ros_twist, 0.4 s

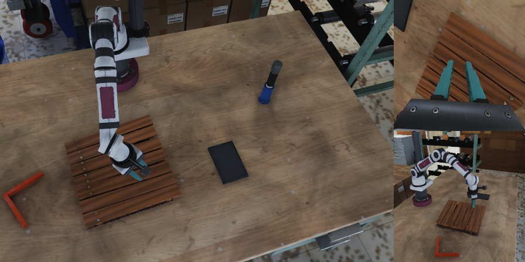R 485 -22 103, -3 31 -95, 48 -83 -28, 25. Camera 1003 -117 1210, -47 24 -85, 32 94 8

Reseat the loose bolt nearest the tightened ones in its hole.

twist: {linear: {x: 0.001, y: -0.232, z: -0.011}, angular: {x: -0.41, y: 0.08, z: -0.62}}
gripper: {position: 0.020}
